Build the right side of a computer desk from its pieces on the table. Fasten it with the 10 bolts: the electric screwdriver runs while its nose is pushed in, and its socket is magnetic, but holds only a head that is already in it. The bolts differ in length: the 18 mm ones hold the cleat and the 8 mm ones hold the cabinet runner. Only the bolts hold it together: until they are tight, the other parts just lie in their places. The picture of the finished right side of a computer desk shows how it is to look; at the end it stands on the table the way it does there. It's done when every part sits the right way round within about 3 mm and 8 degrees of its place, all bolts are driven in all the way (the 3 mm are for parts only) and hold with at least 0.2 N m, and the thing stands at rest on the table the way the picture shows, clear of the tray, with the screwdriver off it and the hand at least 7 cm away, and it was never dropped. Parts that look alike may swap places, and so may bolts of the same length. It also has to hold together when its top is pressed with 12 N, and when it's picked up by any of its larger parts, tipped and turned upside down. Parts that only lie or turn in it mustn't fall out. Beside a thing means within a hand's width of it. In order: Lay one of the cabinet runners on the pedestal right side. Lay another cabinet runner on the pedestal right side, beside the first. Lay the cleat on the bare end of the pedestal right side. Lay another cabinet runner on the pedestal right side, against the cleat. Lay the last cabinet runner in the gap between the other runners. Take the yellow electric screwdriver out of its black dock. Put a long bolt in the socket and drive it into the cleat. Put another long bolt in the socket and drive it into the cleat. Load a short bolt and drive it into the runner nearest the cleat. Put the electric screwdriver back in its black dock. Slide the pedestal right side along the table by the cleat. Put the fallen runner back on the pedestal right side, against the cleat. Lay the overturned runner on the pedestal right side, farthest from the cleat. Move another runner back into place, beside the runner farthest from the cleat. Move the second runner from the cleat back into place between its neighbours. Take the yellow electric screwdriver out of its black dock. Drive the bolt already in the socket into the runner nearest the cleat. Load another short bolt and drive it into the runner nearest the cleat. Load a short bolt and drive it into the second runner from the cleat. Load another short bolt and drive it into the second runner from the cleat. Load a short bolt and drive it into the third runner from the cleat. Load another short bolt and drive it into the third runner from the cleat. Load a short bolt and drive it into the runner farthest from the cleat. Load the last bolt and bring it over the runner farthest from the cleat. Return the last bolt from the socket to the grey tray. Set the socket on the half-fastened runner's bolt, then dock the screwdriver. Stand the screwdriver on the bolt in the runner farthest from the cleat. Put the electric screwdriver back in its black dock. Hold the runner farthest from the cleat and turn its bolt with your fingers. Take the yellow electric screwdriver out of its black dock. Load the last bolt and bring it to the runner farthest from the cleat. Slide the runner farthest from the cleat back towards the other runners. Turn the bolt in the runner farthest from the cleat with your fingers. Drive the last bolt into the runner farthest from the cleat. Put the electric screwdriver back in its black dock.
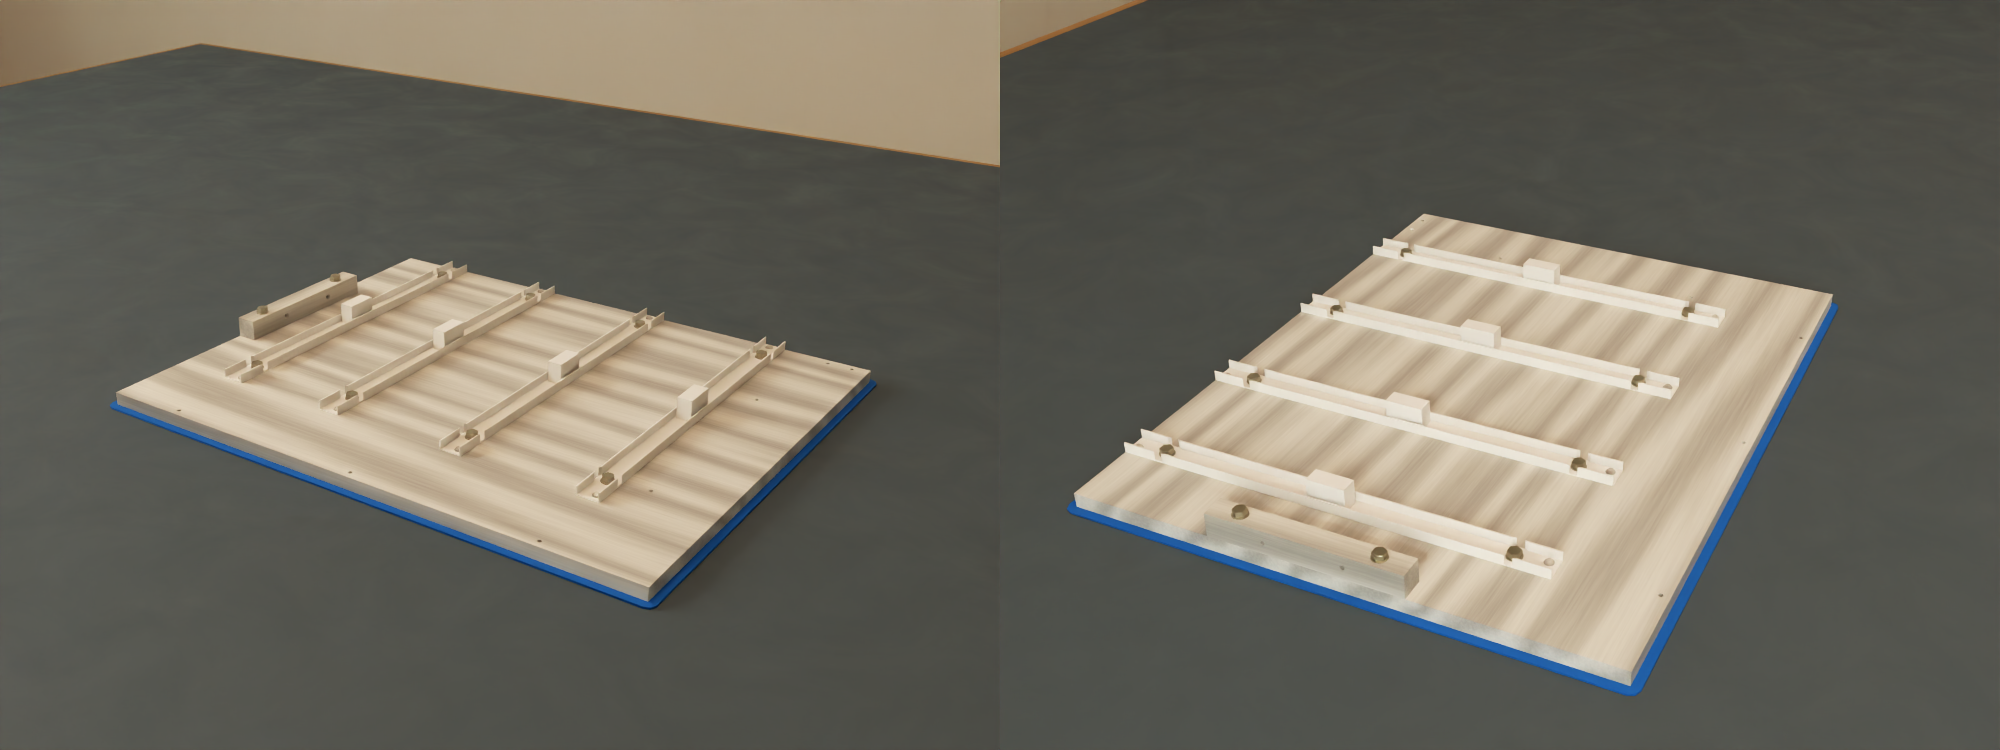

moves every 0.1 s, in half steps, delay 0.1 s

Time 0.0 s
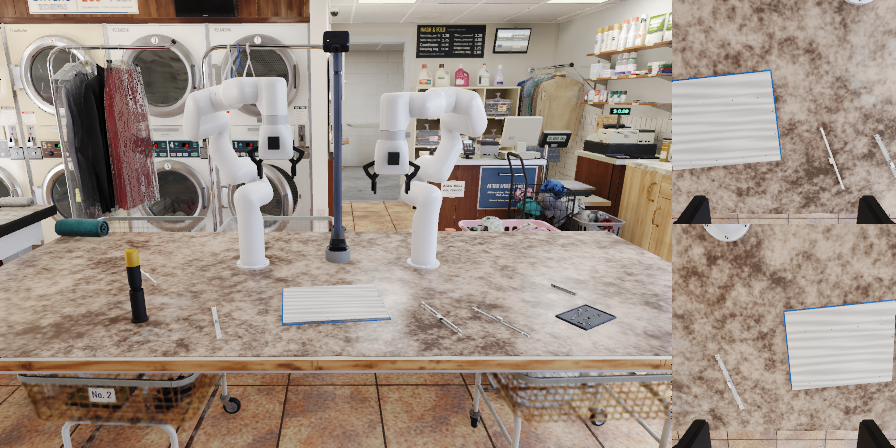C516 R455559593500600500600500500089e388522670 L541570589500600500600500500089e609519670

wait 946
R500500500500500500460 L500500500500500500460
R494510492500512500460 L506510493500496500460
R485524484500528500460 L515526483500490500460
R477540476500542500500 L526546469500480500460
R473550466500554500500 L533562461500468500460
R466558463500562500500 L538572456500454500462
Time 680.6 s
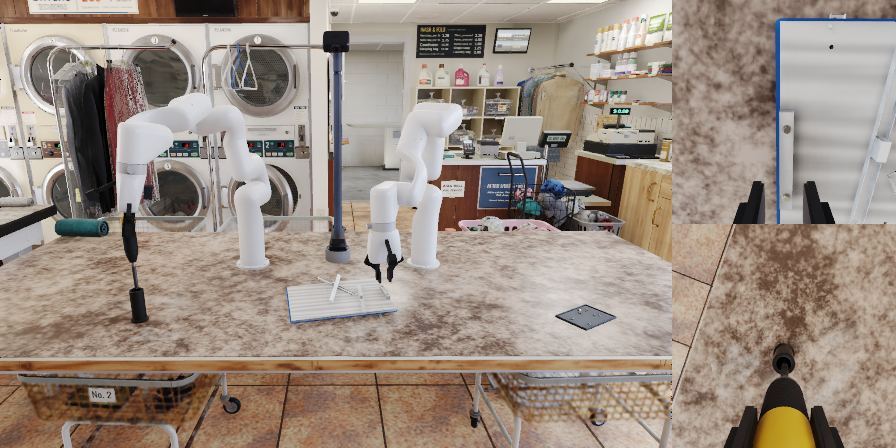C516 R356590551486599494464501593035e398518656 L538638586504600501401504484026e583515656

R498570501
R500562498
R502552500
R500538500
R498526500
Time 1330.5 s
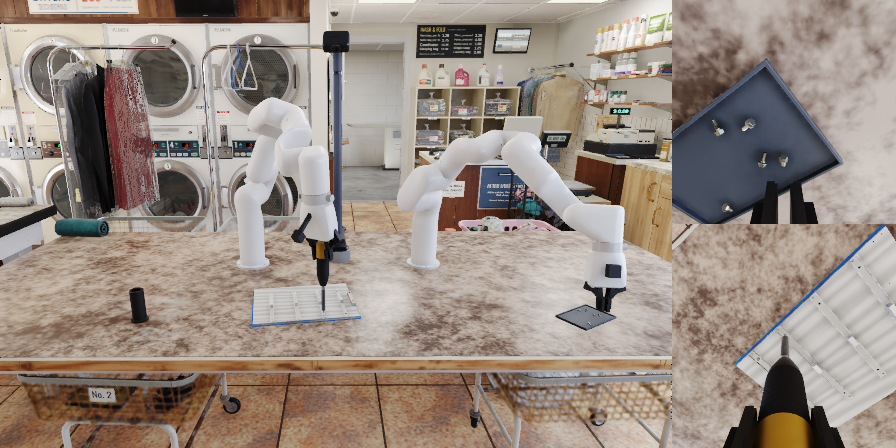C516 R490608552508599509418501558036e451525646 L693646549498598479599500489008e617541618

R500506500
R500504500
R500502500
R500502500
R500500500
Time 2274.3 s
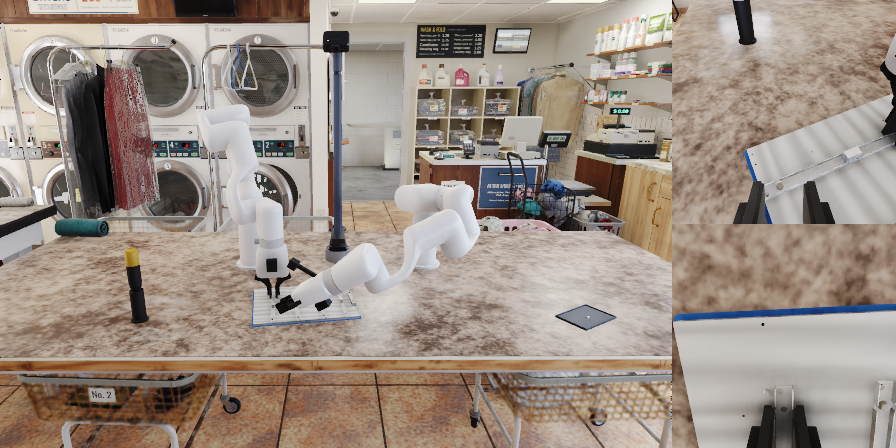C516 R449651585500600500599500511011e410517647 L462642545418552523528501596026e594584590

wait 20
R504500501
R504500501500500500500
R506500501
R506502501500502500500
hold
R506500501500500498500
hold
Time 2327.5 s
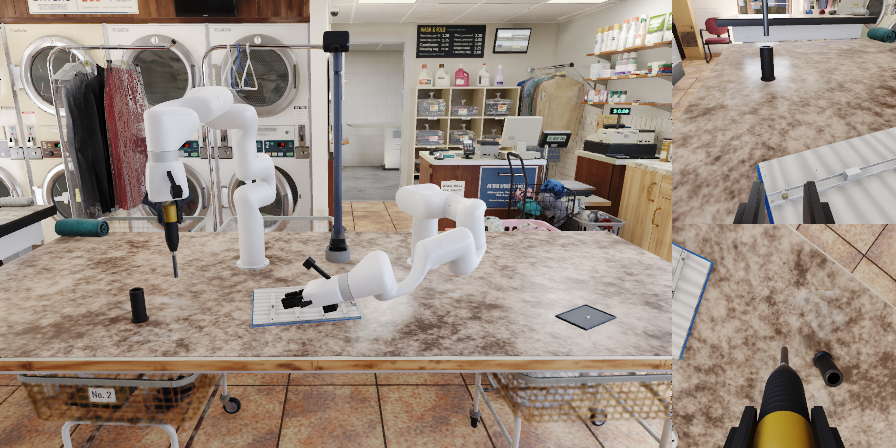C516 R387580550500600500416500446036e413516653 L466638544406531516517501598026e605596592

R565500496500530500500
R567504496500534500500
R561504497500534500500
R559504496498536500500
R554508497500536500500
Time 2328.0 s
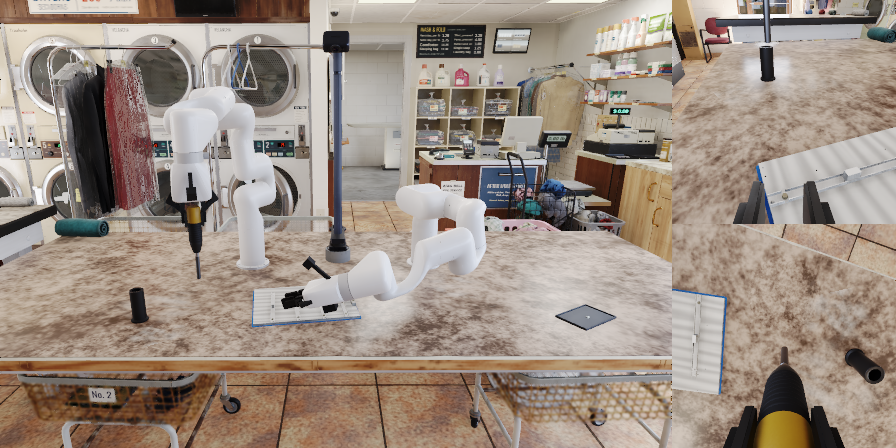C516 R404581549500600500404500473036e411516655 L466638544406531516517501598026e605596592

R554510497500536500500
R552508497500536500500
R550510498500536500500
R548512500500536498500
R546512499500536498500
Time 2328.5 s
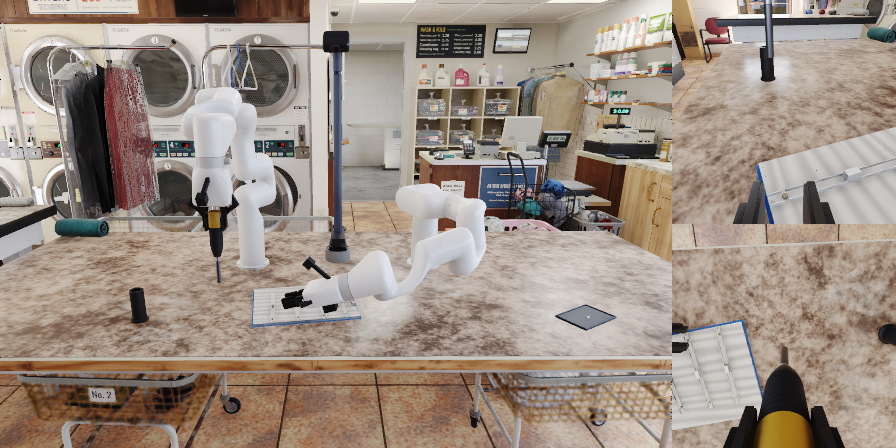C516 R419584548500600500400500507036e413516655 L466638544406531516517501598026e605596592

R544510497498536500500
R544512499498536500500
R541514500500536500500
R540514498500536500500
R540514498500536500500
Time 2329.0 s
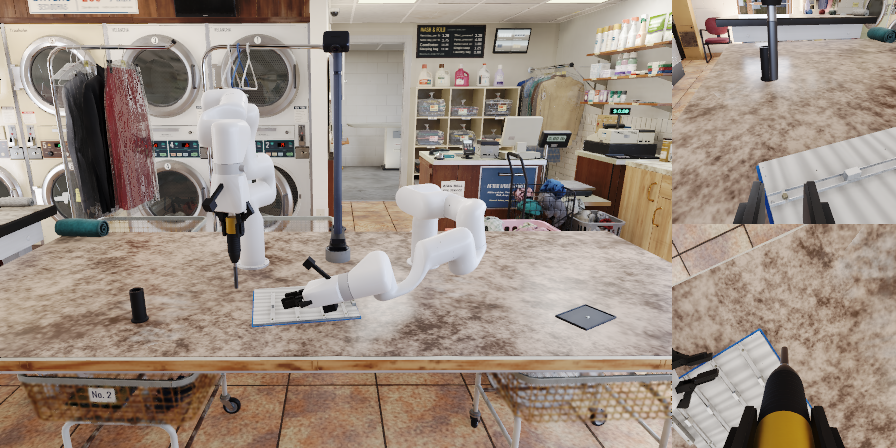C516 R432589548500600500410500545036e417516653 L466638544406531516517501598026e605596592

R537514499500534500500
R538516497500536500500
R538516497500536500500
R537516499500536500500
R536516497500536500500
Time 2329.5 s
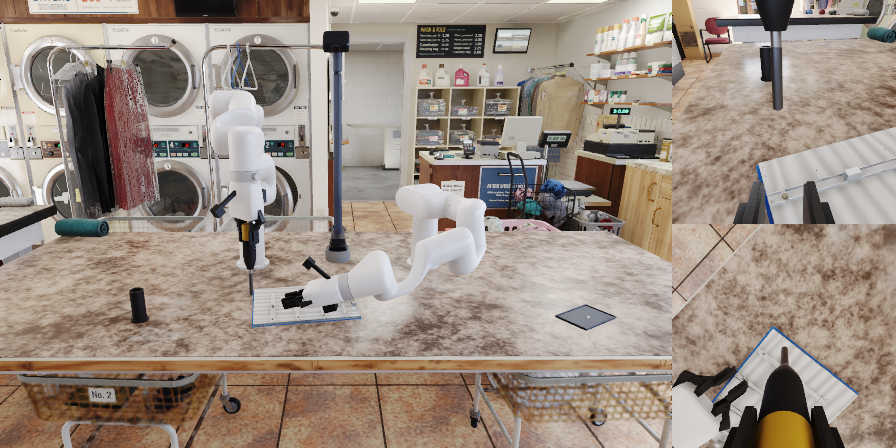C516 R441593547500600500428500569036e421516651 L466638544406531516517501598026e605596592

R534518496500536500500
R533518498500536500500
R532518498500536500500
R532522498500536500500
R529530501500530500500
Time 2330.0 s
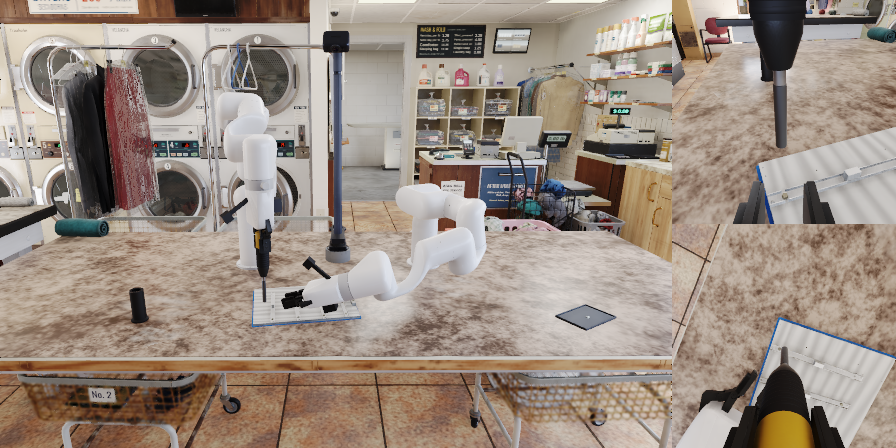C516 R450599546500600500456500590036e425517649 L466638544406531516517501598026e605596592

R520534501498524500500e524504496
R510534501
R504524499
R497512497
R500502500500500500500
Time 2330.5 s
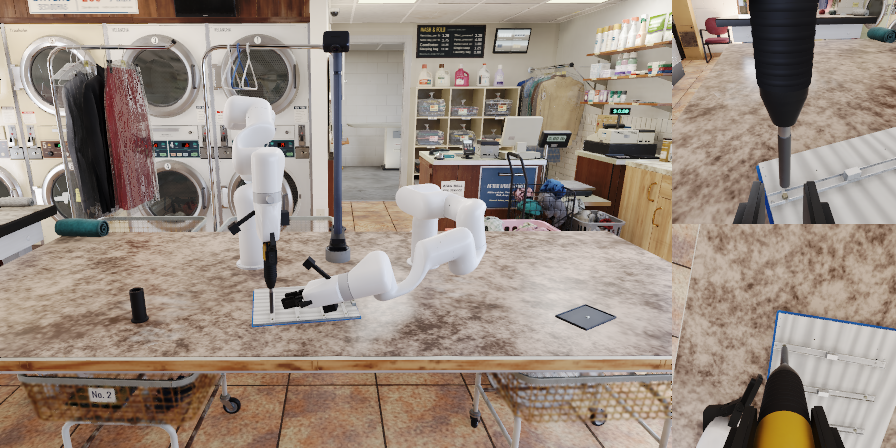C516 R454607546500600500469500595036e431518647 L466638544406531516517501598026e605596592

hold
hold
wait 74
R500502500
R500506500
R500508500
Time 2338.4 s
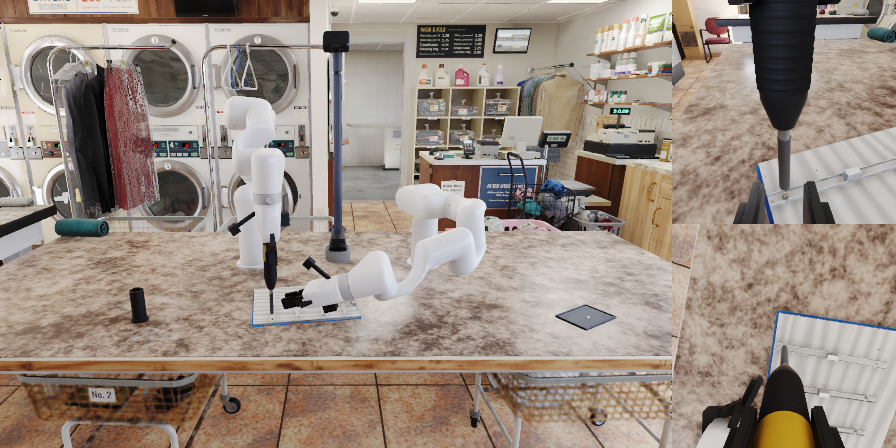C516 R454608546500600500469500595036e431518647 L466638544406531516517501598026e605596592

R500506498500500498500
R498508500
R498506500
R500504500
hold
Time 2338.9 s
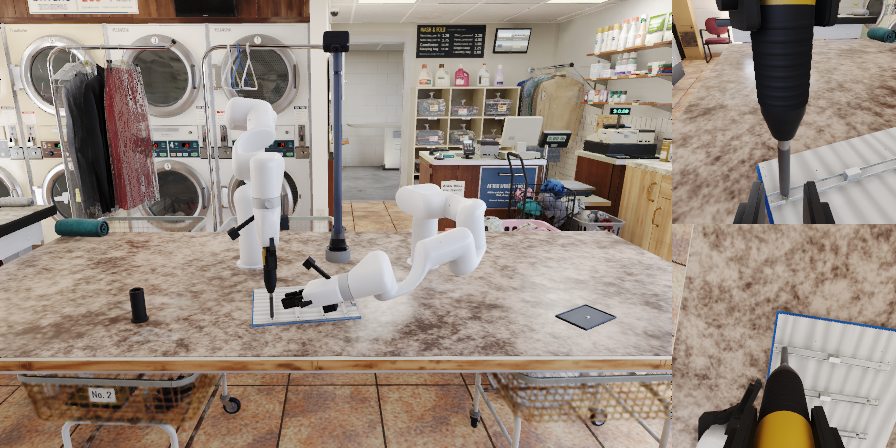C516 R454610546501600500469500595036e432518646 L466638544406531516517501598026e605596592

hold
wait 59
R502500500
hold
hold
hold
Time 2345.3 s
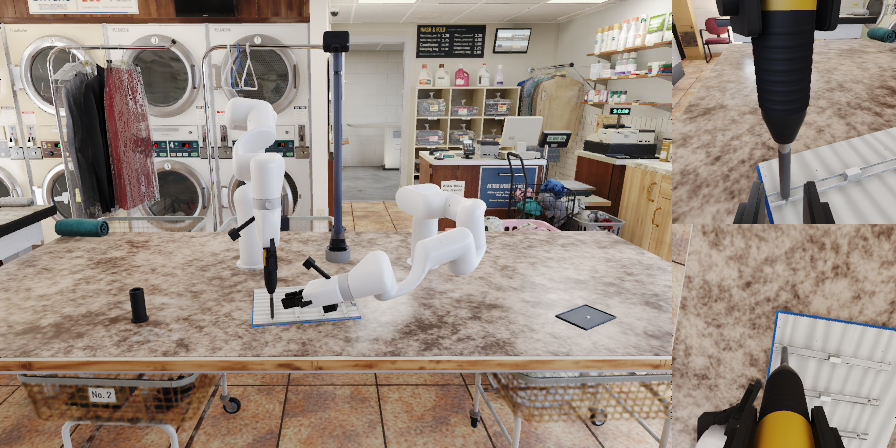C516 R454611546501600500469500595036e433518646 L466638544406531516517501598026e605596592

hold
hold
hold
hold
hold
hold
hold
hold
hold
hold
hold
hold
hold
hold
hold
hold
hold
hold
hold
hold
hold
hold
hold
hold
hold
hold
hold
hold
hold
hold
hold
hold
hold
hold
hold
hold
hold
hold
hold
hold
hold
hold
hold
hold
hold
hold
hold
hold
hold
hold
hold
hold
hold
hold
hold
hold
hold
hold
hold
R498500500
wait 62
R502498500
hold
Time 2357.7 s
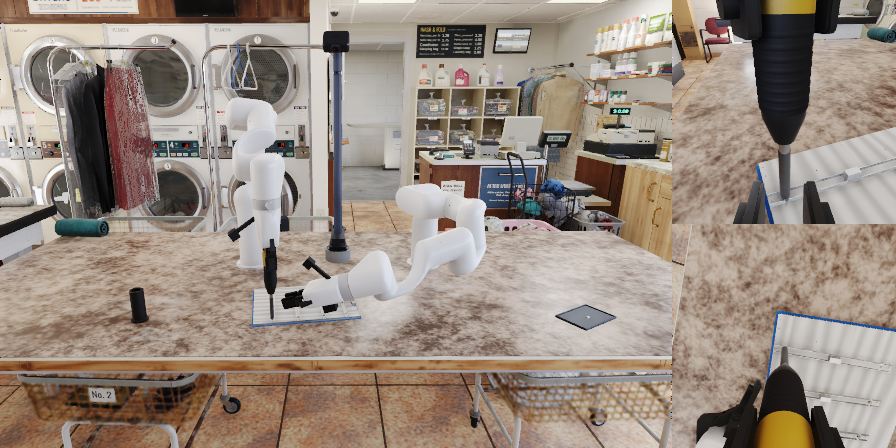C516 R454611546501600500469500595036e433518646 L466638544406531516517501598026e605596592

hold
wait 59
R500500500
hold
hold
R500498500
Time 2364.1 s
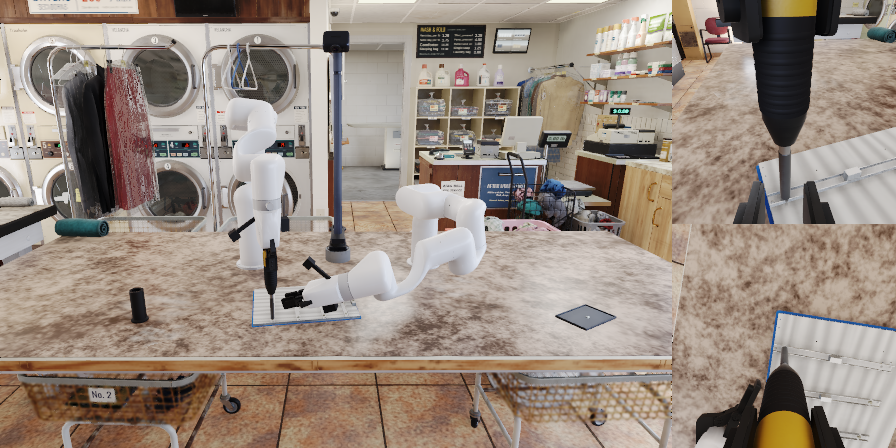C516 R454611546501600500469500595036e433518646 L466638544406531516517501598026e605596592

hold
hold
hold
hold
hold
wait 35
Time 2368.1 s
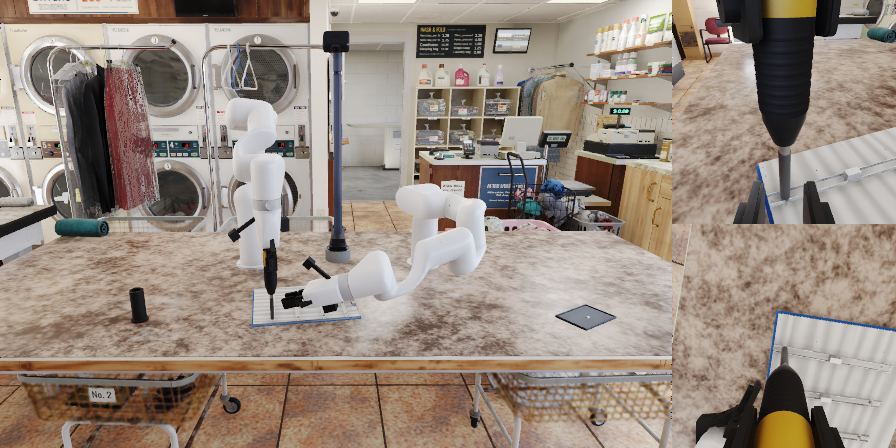C516 R454612546501600500469500595036e433518646 L466638544406531516517501598026e605596592

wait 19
R500500500
hold
hold
hold
hold
hold
hold
hold
hold
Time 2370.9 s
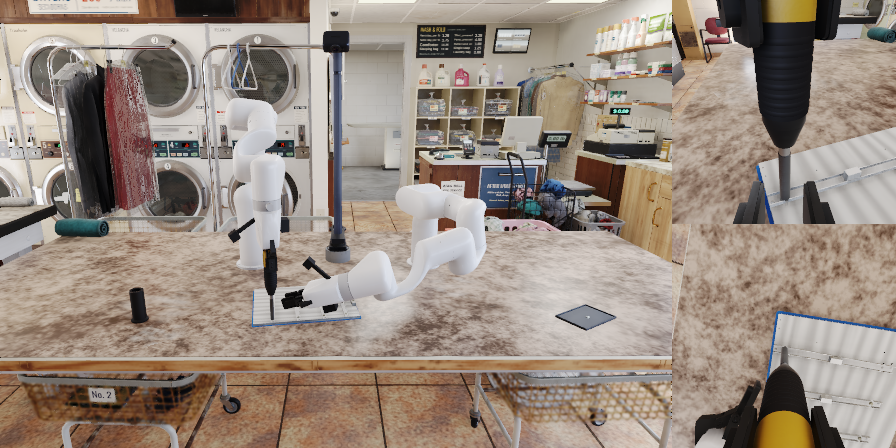C516 R454612546501600500469500595036e433518646 L466638544406531516517501598026e605596592

hold
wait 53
R500498498
hold
hold
hold
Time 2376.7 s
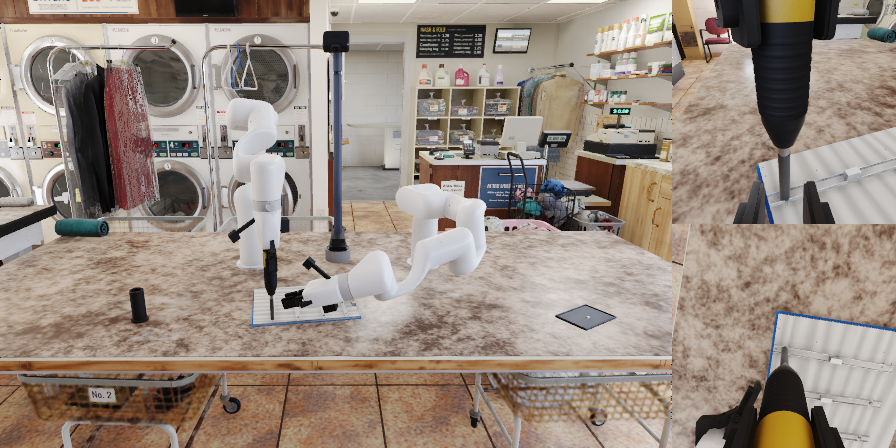C516 R454612546501600501469500595036e433518646 L466638544406531516517501598026e605596592

hold
hold
hold
hold
hold
hold
hold
R500498500498500500500
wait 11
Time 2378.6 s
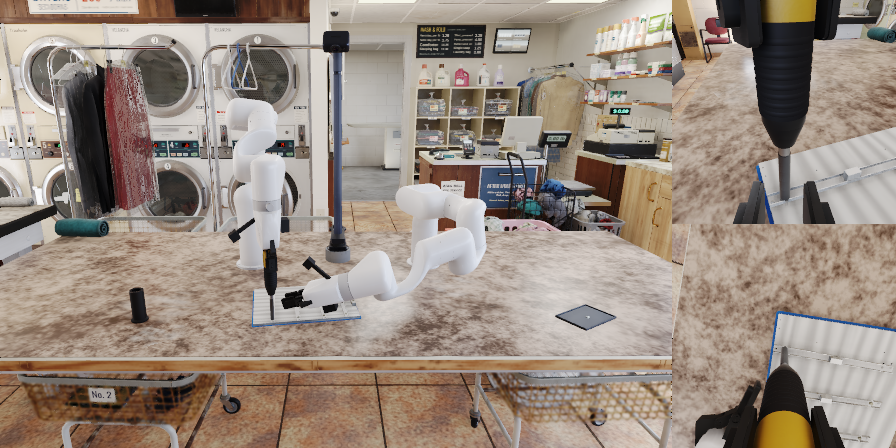C516 R454612546501600500469500595036e433518646 L466638544406531516517501598026e605596592

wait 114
L489504503
L476508506
L465510510
L464508505
L468506504
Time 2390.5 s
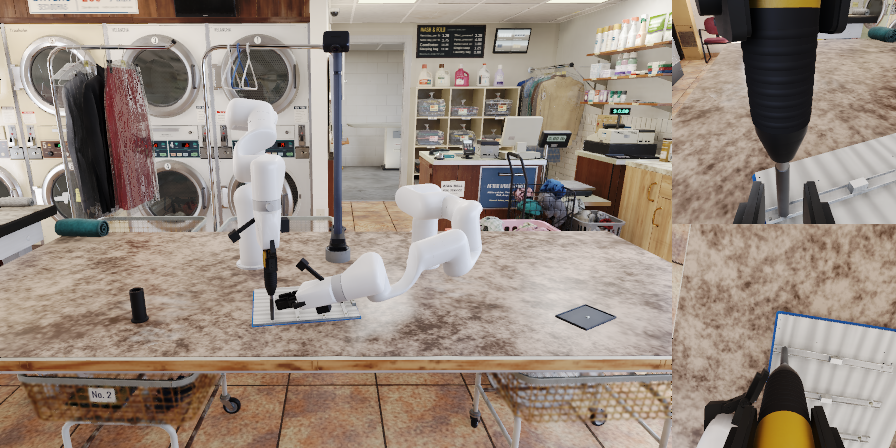C516 R454612546501600500469500595036e433518646 L460640545406531516518501598026e601597592

L474504506
L483502502
L487502503
L491502502
L496500499
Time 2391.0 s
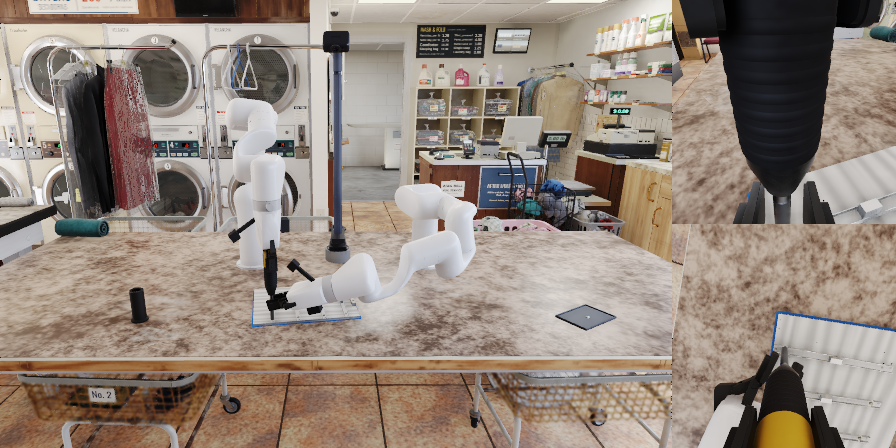C516 R454612546501600500469500595036e433518646 L455641547406531517518501598026e595598591

hold
hold
hold
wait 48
L500500500500500500474
hold
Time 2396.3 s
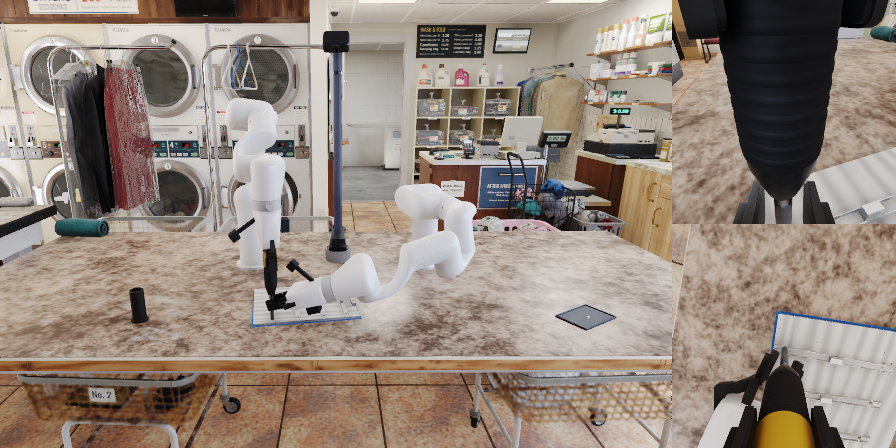C516 R454612546501600500469500595036e433518646 L454641546406531516517501598026e595598591

hold
hold
hold
R500500500
hold
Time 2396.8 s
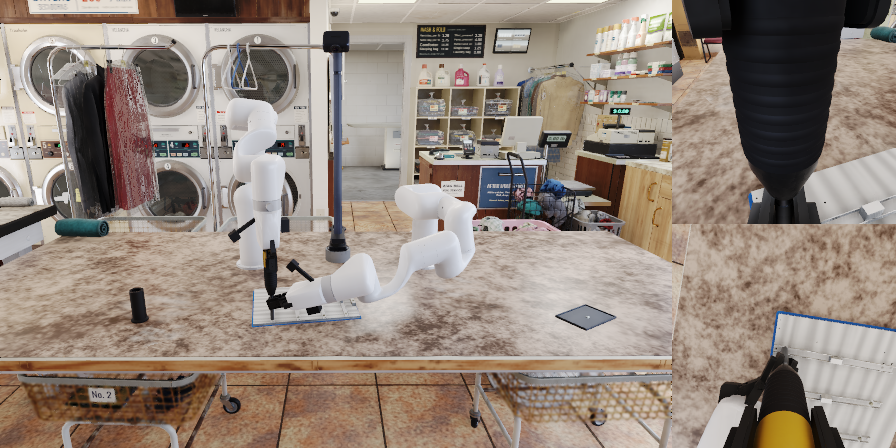C516 R454612546501600500469500595036e433518646 L454641546406531516517500598010e595598591

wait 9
R500500498500500500524
hold
hold
hold
R500502502 L500500500
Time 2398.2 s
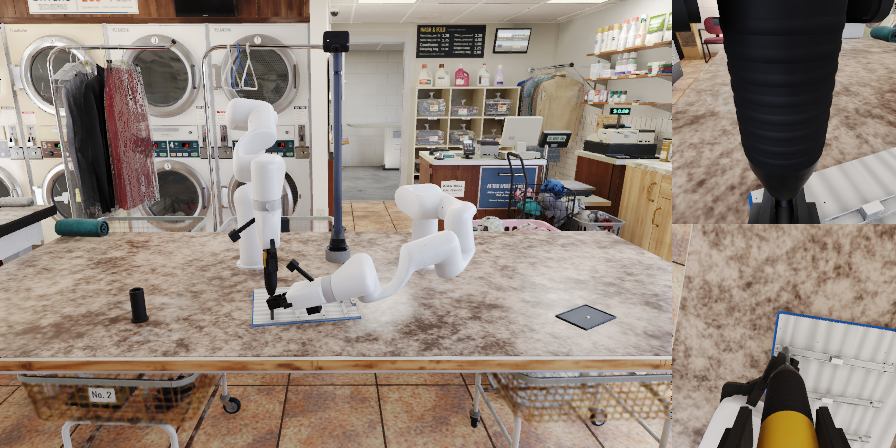C516 R454612546501600500469500595047e433518646 L454641546406531516517501598010e595598591

hold
hold
hold
hold
hold
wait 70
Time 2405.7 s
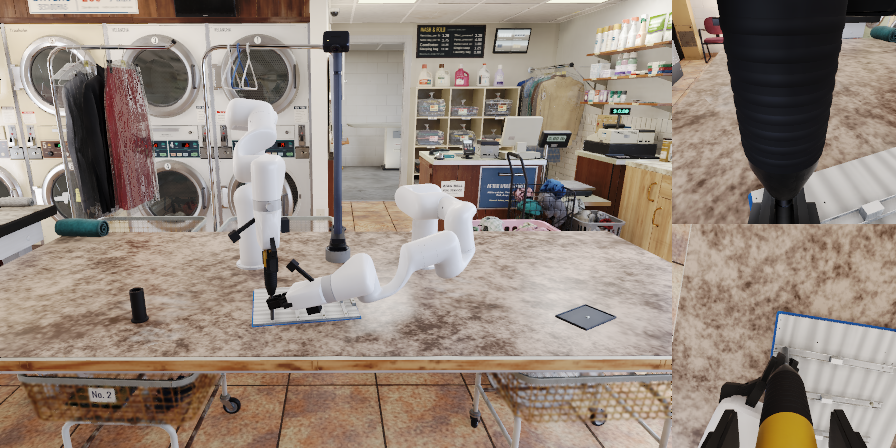C516 R454612546501600500469500595060e433518646 L454641546406531516517501598010e595598591

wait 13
R500486500
R500466500500500500491
R502440500
R507426506500498500466
R535434515500490500500
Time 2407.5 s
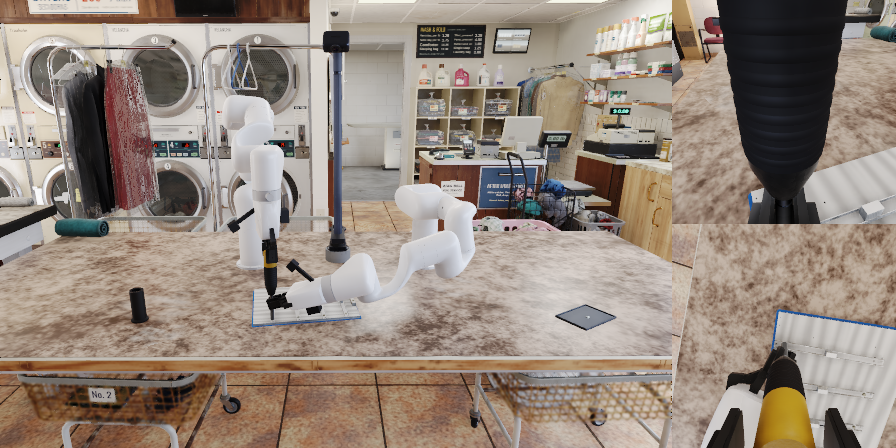C516 R454603547501600500469501595049e430517648 L454641546406531516517501598010e595598591

R568468534502478500500
R585498546502466500500
R583506546500456500500
R572512543500452502500
R562514538500452502500
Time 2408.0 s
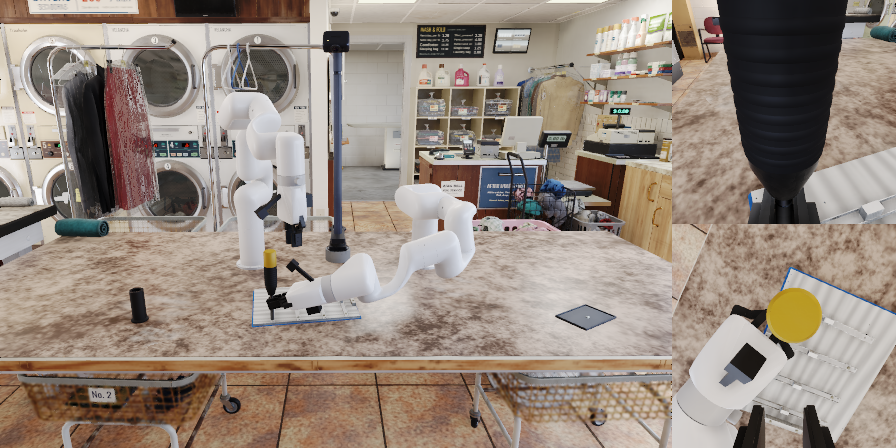C516 R472598556501600500444501583026e426516651 L454641546406531516517501598010e595598591

R544514530500454500500
R538516528500450500500
R532518529500444500500
R526520527500438500500
R518522525500436500500
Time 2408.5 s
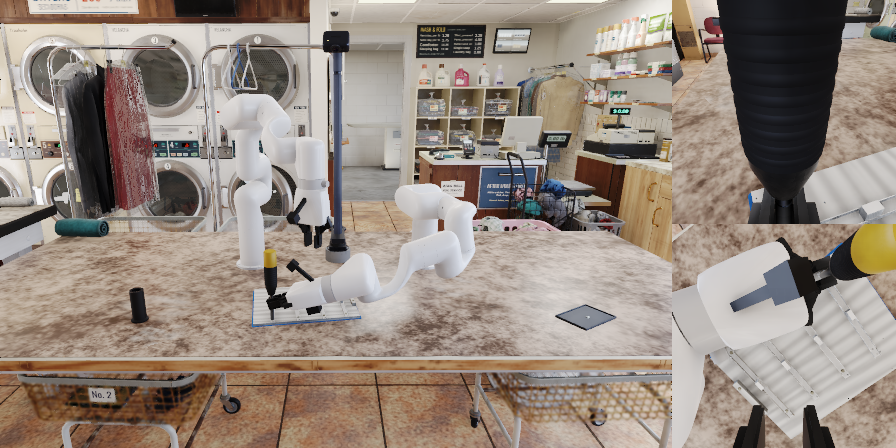C516 R483602564500600500411500546026e427516652 L454641546406531516517501598010e595598591

R514522524500436500500
R505520520500436500500
R501522521500434500500
R494522517500436498500
R492524516500434500500
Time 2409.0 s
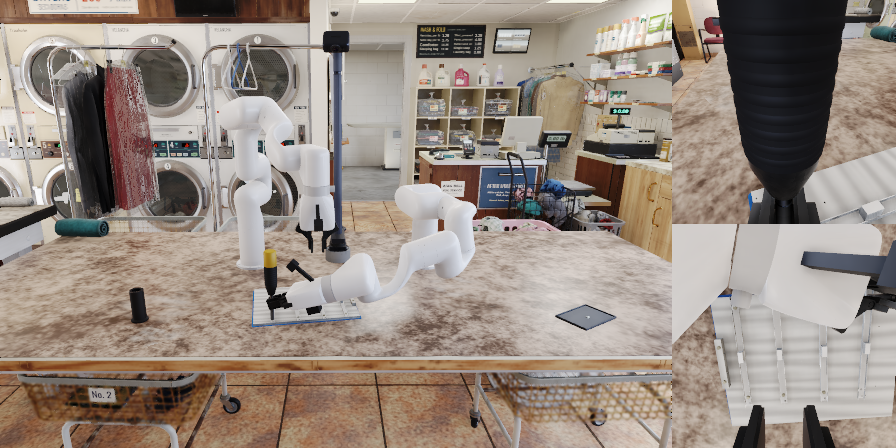C516 R486608571501600500402501479026e425516654 L454641546406531516517501598010e595598591

R487526517500436500500
R485524517500434500500
R480524514500434500500
R480524515500434500500
R476524513500436500500
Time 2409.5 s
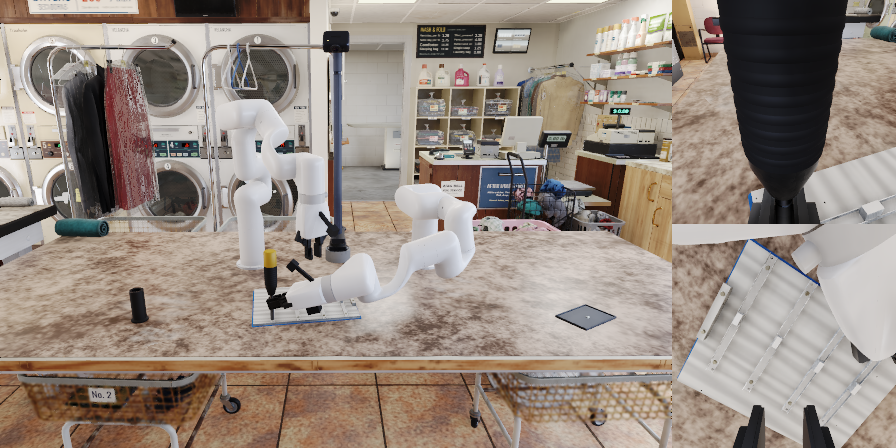C516 R482615575500600500428500430026e422515655 L454641546406531516517501598010e595598591

R475524510500436500500
R474526512500436500500e477500500
R472524512498436500500
R473524510500434500500
R473524510500434500500
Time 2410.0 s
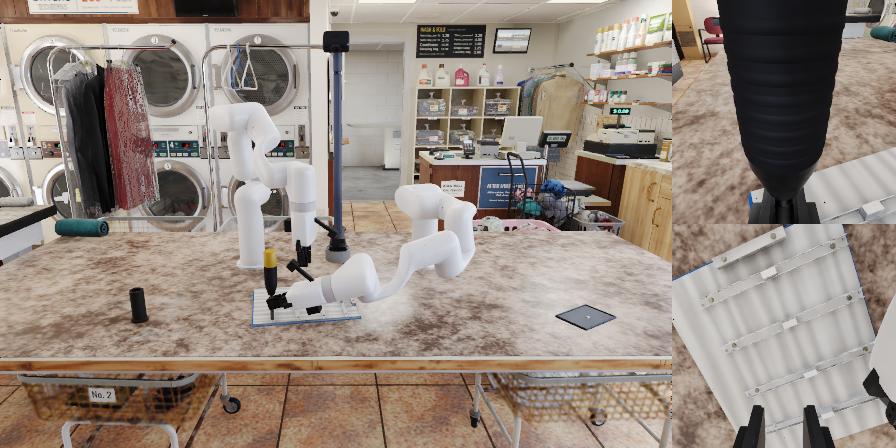C516 R474622578500600500489500401026e416515655 L454641546406531516517501598010e595598591

R471524509500436500500
R469526509500436500500
R469524509500434500500
R467524508500434500500
R467524508500434500500e476502496
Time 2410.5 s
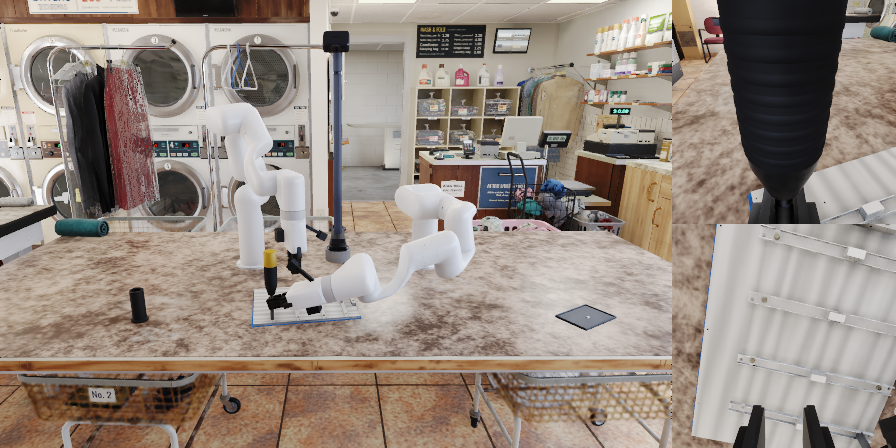C516 R465629581500600500549500413026e412516656 L454641546406531516517501598010e595598591

R469524509500434500500
R469526509500434500500
R469526509500434500500
R467526506498436500500
R467528506500436500500
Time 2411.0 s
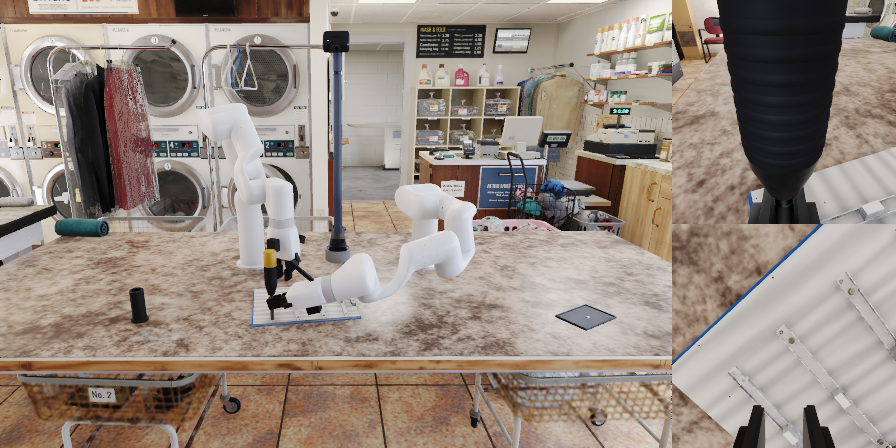C516 R458635583500600500588500453026e407516655 L454641546406531516517501598010e595598591

R469526509500436500500
R469524507500436500500e479504495
R474522506500448500500
R483514504498464500500
R488510505500478502500
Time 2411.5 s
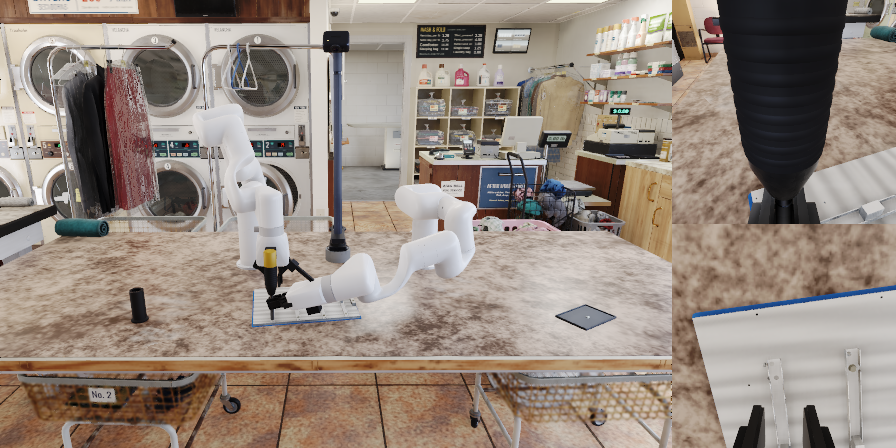C516 R450641584501600500600499505026e403517654 L454641546406531516517501598010e595598591

hold
hold
hold
hold
hold
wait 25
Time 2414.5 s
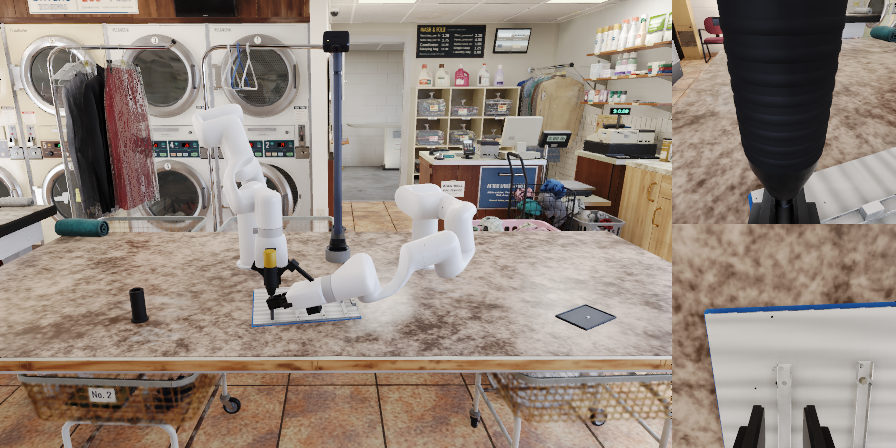C516 R449642585500600500599500512026e403517653 L454641546406531516517501598010e595598591

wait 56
R500504500
R500514500
R501524502
R500530502
R500530500
R500522500e537498491
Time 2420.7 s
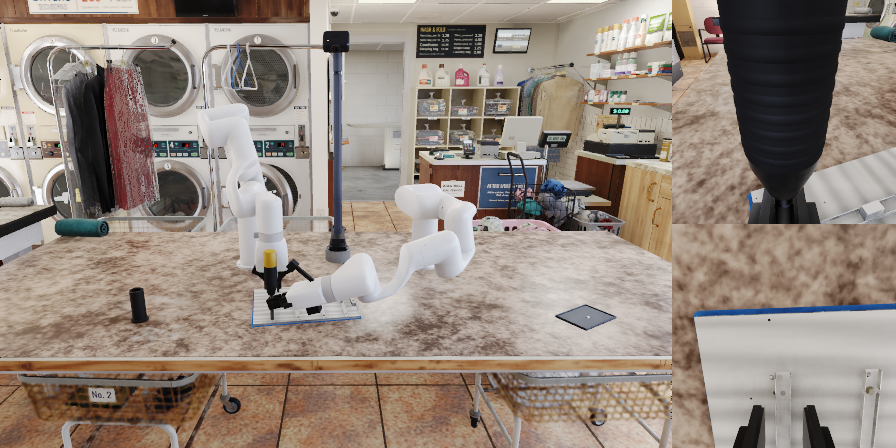C516 R449648585500600501599500512026e413516651 L454641546406531516517501598010e595598591

R500514500
R499510498e512500495
hold
R500502498
R502502500
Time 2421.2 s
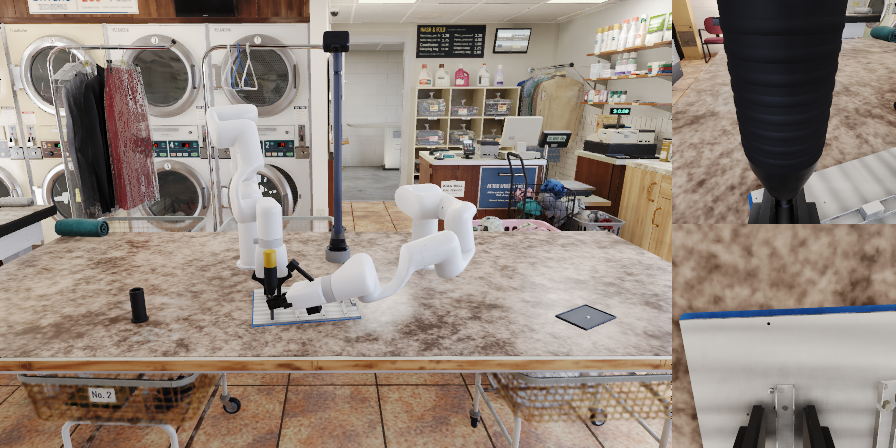C516 R449650585500600500599500511026e416516649 L454641546406531516517501598010e595598591

hold
hold
R500500500500500500474
hold
hold
